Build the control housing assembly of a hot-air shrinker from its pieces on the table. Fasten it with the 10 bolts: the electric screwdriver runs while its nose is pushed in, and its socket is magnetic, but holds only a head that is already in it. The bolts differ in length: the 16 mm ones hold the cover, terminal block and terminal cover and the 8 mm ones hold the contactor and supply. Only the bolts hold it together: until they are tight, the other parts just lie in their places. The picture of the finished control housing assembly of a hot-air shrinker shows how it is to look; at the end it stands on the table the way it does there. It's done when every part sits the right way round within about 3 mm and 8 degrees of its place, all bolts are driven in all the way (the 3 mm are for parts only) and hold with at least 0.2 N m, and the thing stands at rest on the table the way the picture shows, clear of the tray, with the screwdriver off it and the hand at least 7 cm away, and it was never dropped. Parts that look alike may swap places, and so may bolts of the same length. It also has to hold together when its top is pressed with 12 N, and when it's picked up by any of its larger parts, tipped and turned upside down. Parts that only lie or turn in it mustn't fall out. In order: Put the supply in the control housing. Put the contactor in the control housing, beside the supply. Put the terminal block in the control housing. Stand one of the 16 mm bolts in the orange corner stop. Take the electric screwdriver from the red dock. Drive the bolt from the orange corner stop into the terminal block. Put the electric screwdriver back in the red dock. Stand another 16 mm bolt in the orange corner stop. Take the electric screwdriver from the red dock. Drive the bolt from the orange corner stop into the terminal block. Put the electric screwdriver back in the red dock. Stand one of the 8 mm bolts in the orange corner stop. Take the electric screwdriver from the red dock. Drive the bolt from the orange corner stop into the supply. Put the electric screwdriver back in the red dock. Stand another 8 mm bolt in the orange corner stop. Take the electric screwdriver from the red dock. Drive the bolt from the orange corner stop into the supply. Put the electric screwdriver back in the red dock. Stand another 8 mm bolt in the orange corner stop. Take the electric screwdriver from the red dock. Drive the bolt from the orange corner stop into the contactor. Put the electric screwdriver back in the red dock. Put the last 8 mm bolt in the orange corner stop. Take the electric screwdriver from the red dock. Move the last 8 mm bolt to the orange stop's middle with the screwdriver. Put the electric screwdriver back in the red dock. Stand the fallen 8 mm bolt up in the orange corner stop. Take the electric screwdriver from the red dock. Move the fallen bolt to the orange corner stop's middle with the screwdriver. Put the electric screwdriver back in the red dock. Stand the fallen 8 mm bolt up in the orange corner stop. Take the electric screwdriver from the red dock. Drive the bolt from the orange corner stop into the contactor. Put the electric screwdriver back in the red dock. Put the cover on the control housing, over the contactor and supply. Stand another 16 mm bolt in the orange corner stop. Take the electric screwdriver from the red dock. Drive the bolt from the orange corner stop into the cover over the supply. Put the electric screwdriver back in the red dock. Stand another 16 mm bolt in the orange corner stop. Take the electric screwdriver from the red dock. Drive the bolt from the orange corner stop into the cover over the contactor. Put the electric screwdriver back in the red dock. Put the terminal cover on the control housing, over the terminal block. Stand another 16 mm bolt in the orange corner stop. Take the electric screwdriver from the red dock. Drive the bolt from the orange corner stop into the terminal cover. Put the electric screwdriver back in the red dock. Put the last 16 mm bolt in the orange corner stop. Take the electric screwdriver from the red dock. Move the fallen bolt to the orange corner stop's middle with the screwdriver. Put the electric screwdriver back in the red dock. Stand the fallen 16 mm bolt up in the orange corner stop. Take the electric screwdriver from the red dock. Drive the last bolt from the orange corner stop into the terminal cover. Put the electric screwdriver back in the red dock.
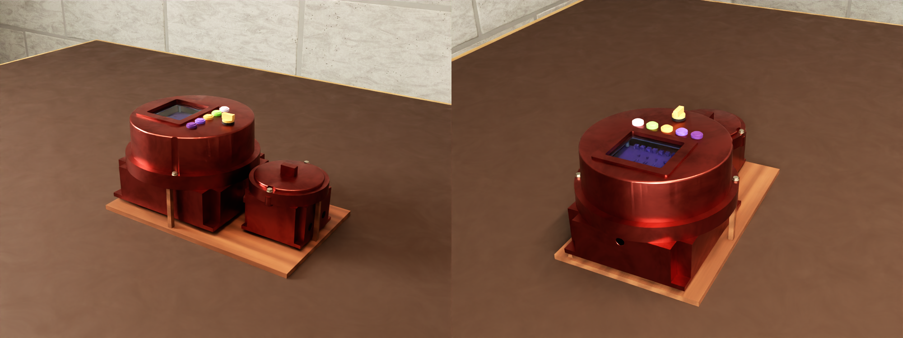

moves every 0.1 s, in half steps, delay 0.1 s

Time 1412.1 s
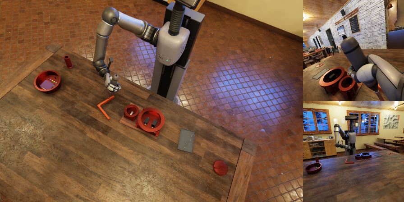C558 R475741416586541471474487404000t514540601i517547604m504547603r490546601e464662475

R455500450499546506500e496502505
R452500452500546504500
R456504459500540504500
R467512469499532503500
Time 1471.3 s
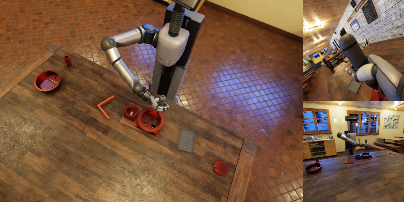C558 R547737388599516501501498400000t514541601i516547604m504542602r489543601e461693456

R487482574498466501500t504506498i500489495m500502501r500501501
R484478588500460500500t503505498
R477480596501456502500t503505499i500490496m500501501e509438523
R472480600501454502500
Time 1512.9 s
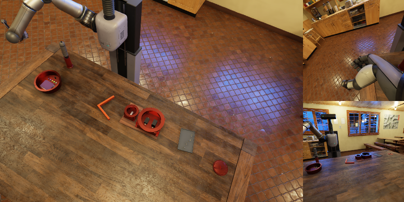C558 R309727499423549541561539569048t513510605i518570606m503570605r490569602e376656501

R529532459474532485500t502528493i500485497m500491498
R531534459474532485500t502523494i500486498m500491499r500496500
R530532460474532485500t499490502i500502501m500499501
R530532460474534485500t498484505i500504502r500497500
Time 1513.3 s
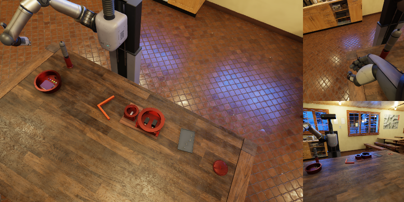C558 R314734492437562547577542548010t514536599i518555603m503561604r490565602e371661500

R527532460473534486500t498483504i500505501m500501501
R526532463472534485500t500494501m500498500r500497500
R527534464472532485500
R529534463473532484500
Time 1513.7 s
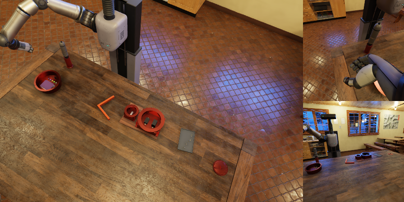C558 R319740485453575547588541523031t512518604i518561605m503562605r490562602e367665500

R531534462474532485500i500499500
R532534461474532485500
R532532464474534485500
R530532465473534486500
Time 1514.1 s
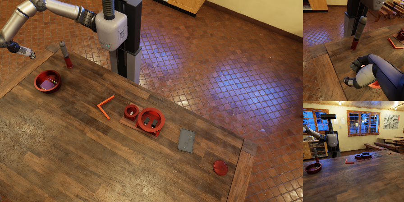C558 R324747478470586542594534499030t513518604i518560605m503561605r490561602e363670502

R529532463473534486500
R529534463473532486500
R532534464474532485500
R533534466473532484500
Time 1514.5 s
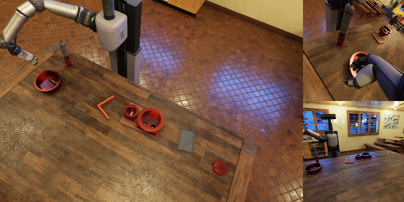C558 R330754471485594531594524474030t513518604i518560605m503561605r490561602e360673506

R533536466473534484500
R528534466473532486500
R525532468477530489500
R521526473480524491500
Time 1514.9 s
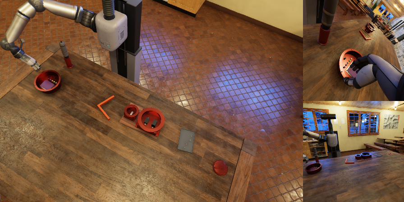C558 R335761464499598517588510453030t513518604i518560605m503561605r490561602e357677510

R517520482486518492500
R513512490490510495500
hold
R503500498497502499500
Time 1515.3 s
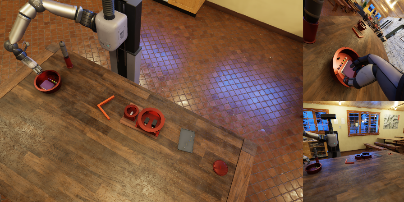C558 R338764460504600509582501443030t513518604i518560605m503561605r490561602e355680514

hold
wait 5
R503500501
Re495494496
R503498501
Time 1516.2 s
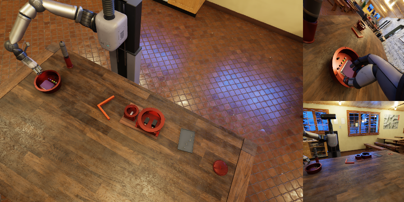C558 R338764460505600508582501443030t513518604i518560605m503561605r490561602e355680514

Re493486493
hold
hold
hold
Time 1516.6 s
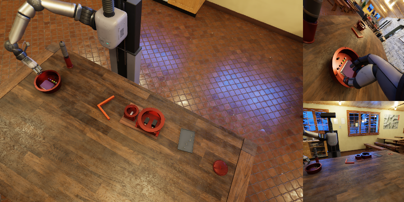C558 R338764460505600508582501443030t513518604i518560605m503561605r490561602e354678513

hold
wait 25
R498504501
R495512503
R494524506
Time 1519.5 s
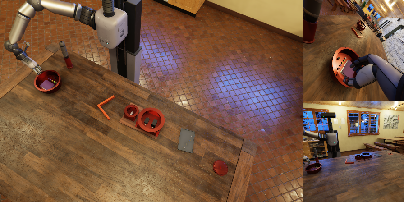C558 R338764460505600508582501443030t513518604i518560605m503561605r490561602e354678513

R492534510499500498500
R494538509
R495536508
R498534504
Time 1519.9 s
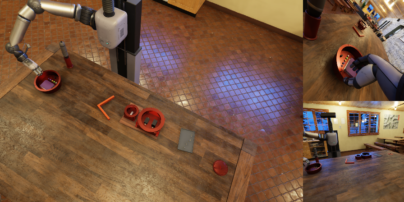C558 R336770462505600508582500443030t513518604i518560605m503561605r490561602e352682512

R501532502
R503530501
R504526502
R504520502
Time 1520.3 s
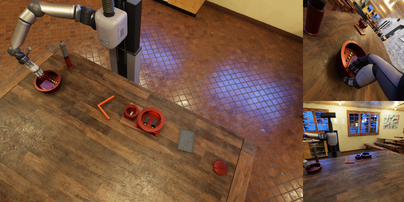C558 R336776462506600508582500443030t513518604i518560605m503561605r490561602e352686511

R504510502
hold
hold
hold
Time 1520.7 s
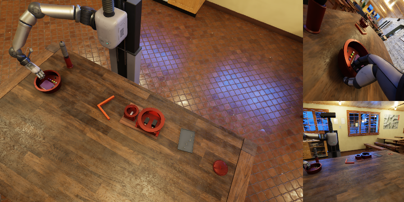C558 R336779462506600508582500443030t513518604i518560605m503561605r490561602e351688511

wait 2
Rt500504500i500496500m500496500r500495500
hold
Rt500504500m500496500
Ri500500501m499500500
Rt501510498i500495499m500498499
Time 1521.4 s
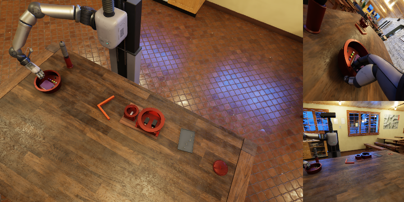C558 R336779462505600508582500443023t513521604i518557605m503557605r490556602e351688511

Rt501520494i500489497m500495498
Rt502521493i500487496m501493498
Rt499493502i500504501m500500501
R502498499i500506502m500499502r500496500
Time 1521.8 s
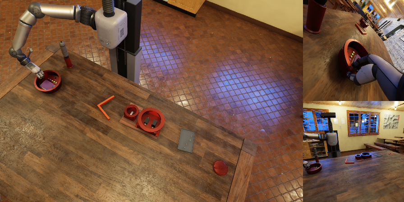C558 R336779462505600508582500443004t514535601i518549603m503553603r490556602e351688511

Rt499499501i499500500m500502501r500494500
Rt502518493i499489496m500496498r500497500
Rt503528488i499484494m500493497
Ri500488496r500498500
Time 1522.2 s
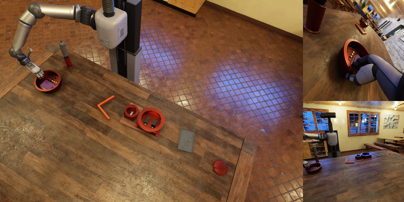C558 R336779462505600508582500443007t513532603i517550604m504553604r490551602e351688511

Rt501516493i500487496r500497500
Rt501516493i500486495m500496499r500496500
Rt501517491i499485494m500495498r500496498
Rt502519491r500495498
R500496500t500512495i500491497m500498499r500497499
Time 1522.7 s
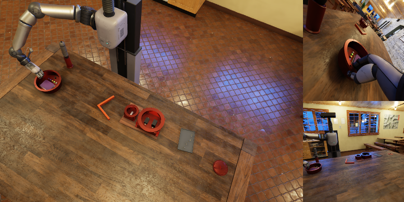C558 R336779462506600507582499443000t514536602i517548604m503549603r490550602e351688511

Rt500506498i502494498m501499500r500499500
R500496500t499502499i502496499m501501501
Rt499500500i501497500e497506507
R503498501t499499501i500498500m500501501e494514520
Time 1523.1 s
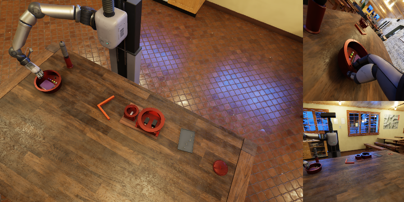C558 R336779462506600507582499443002t513535602i518549604m504549604r489551602e351688511

Rt499498501i500499500r500499500e490522530
Rt499498501m500501501e490526532
Rt500498500i499500500m500501500e491528531
R504494500t500504499i500498499r500498499e492524529
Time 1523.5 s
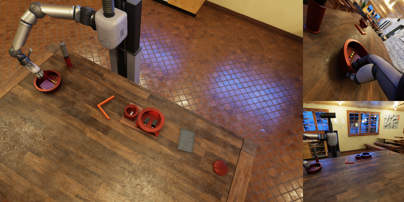C558 R336779462506600508582500443006t513531604i518549605m504550605r489550603e350691515

R507482496t502515494i499492497m500497498r501497499
R514468492501500502500t503526488i499486494m500493497r501495498
R524454485504500507500t504527486i499484493m500492497r501495498
R531444481508502514500i500483492r500494498
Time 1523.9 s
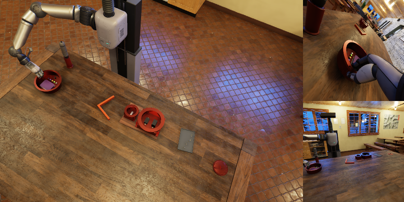C558 R337777462505600508582500443000t513535602i517548604m504549604r490550602e349693519

R537440477514500522500
R539442476518500529500t503523487
R540448473522500531500r501494498
R539456471523502533500
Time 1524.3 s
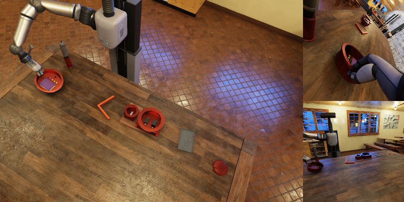C558 R342767458494599515581514443000t513536602i515547604m504547603r489549602e351683519

R538460474523502533500
R540464473521500534500t503522488
R542468474521500534500m500495497r501493497e545442439
R544470473521500534500t502522488
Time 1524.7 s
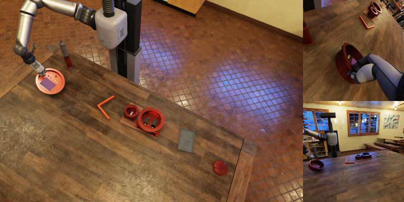C558 R348760454475592529576537447000t513536602i515547604m504547604r490548602e357671510

R548472470521500534500
R549474469521500534500
R551474468521500534500
R548474468521500534500
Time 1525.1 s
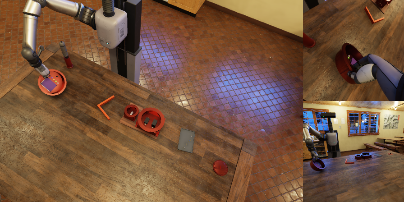C558 R355754449457580541566559454000t513536602i514547604m503547603r490548602e368661498

R548474468521500534500i502483492m501494497
R548474468521500534500t502521489
R550476471520500532500t501520490
R550480471520500532500t500519490
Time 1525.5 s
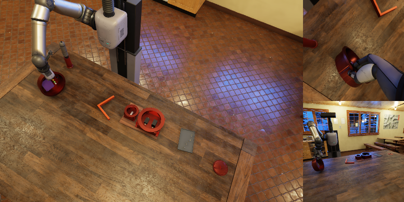C558 R361751444444566550554575462000t513538602i516549605m504547603r490548602e382658484

R550484474520500532500r500494497
R544486475520500532500
R535488481517500527500
R527492486512500519500
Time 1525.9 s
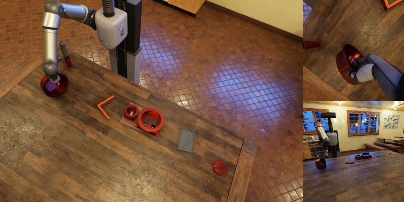C558 R370747438432543559536590475000t514537602i518548605m504547604r490548602e395660473

R516494492506500510500
hold
hold
Rt499519490
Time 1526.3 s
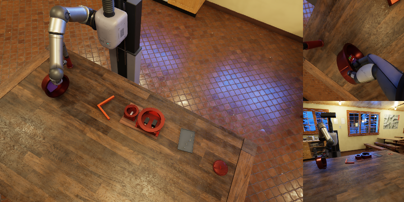C558 R373746436429534561528594480000t514537602i518548605m504547604r490548602e401662469

hold
hold
hold
hold
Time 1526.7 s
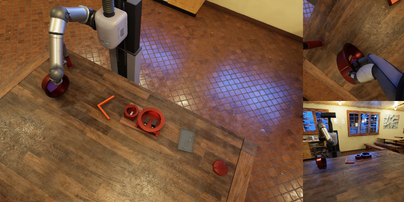C558 R373746436429534561528594480000t513537602i518548605m504547604r489548602e401662469

hold
hold
Rm500493496
hold
hold
Rt499518490
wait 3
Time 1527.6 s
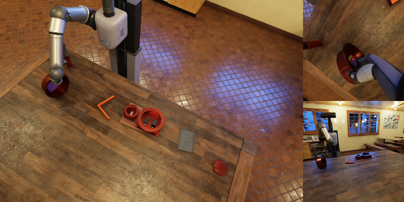C558 R373746436429534561528594480000t513537602i518548605m504547603r489548602e401662469

hold
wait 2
Rt499518491
hold
hold
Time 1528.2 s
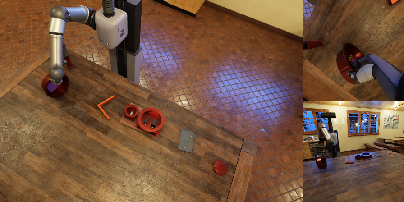C558 R373746436429534561528594480000t513537602i518548605m504547603r489548602e401662469

hold
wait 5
Ri499482491
hold
hold
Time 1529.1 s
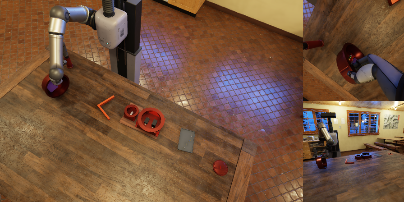C558 R373746436429534561528594480000t513537602i517548604m504547603r489548602e401662469

Rt499519491i500480490m500492497
hold
hold
Rt499520490
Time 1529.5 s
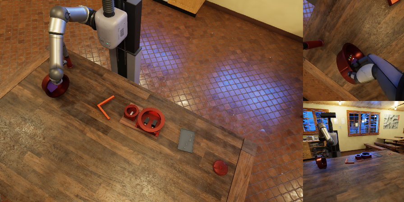C558 R373746436429534561528594480000t513536603i517547604m504546604r489548602e401662469

Ri500481491
Rm500493496
hold
Ri500481490
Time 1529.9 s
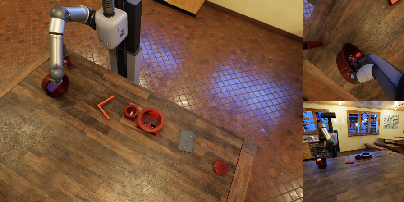C558 R373746436429534561528594480000t512536603i516547605m504546604r489548602e401662469

hold
hold
Ri499482491
hold
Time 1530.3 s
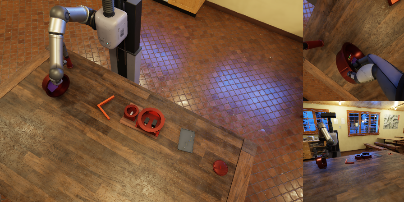C558 R373746436429534561528594480000t512536603i518547605m504546604r489548602e401662469

hold
hold
Ri499482490
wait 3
Ri499482491
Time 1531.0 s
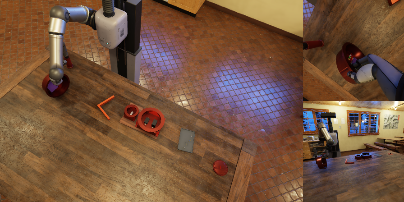C558 R373746436429534561528594480000t512536603i518547604m504546603r489548602e401662469

hold
Rt500520490
Ri499481490
hold
hold
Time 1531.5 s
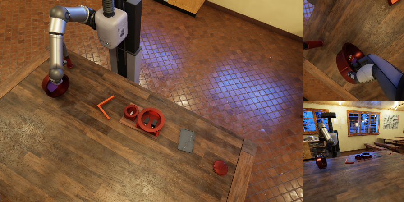C558 R373746436429534561528594480000t512536603i517547604m504546604r489548602e401662469

Ri498482491
hold
hold
hold
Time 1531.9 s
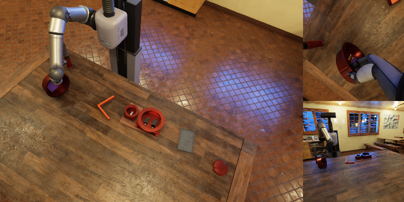C558 R373746436429534561528594480000t513536603i519547605m503546603r489548602e401662469

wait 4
Rm500492496
hold
hold
R504486502
R506470501
R506446501m501492495
R503424501
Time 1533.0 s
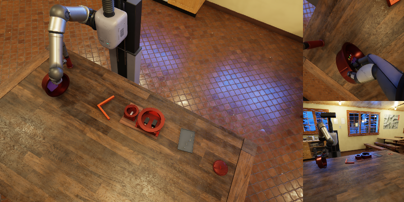C558 R373743436429534561528594480000t513536603i519547605m503546604r489548602e401661470

R500408500
R503402501t499520491
R503414501
R504432502
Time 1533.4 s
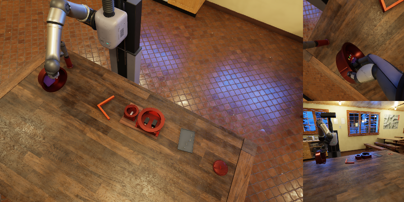C558 R373728436428534561528594480000t513535603i519546604m504546603r489548602e402655475

R504456502t500521490r501495498
hold
hold
R503496501501500502500
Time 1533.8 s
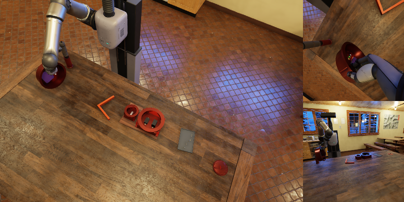C558 R373721436429534561528594480000t513535603i519546604m504546603r490548602e403651478

hold
hold
hold
B500501501
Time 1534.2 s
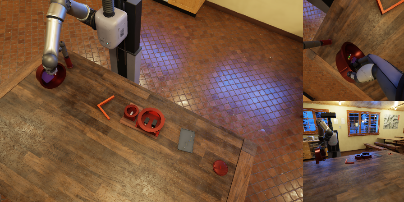C558 R373721436428534561528594481000t513535603i519546604m504546603r490548602e403651477

B498504507
B496508516
B493513525
Ri497482490 B491519534
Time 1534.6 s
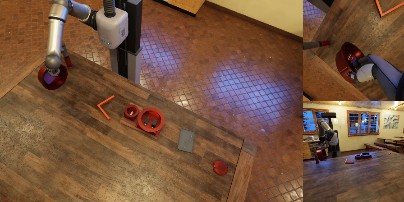C558 R378721433426534559529594482000t513535603i519546604m504546603r490548602e406651476

Rt501521490 B488523543
B486527551
B484530558
B482534565
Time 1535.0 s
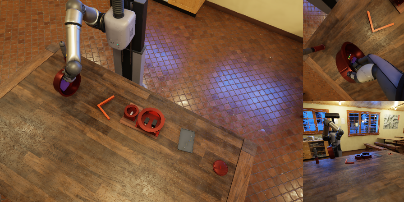C558 R403721422419534548531594486000t513535603i519546604m504546603r490548602e423651469

B480537570
B479539574
B478540578
B477541580
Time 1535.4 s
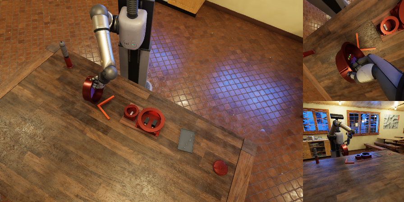C558 R445721413411534530533594493000t513535603i519546604m504546603r490548602e452651463

B476542581
B476542581
B477541580
B478540578
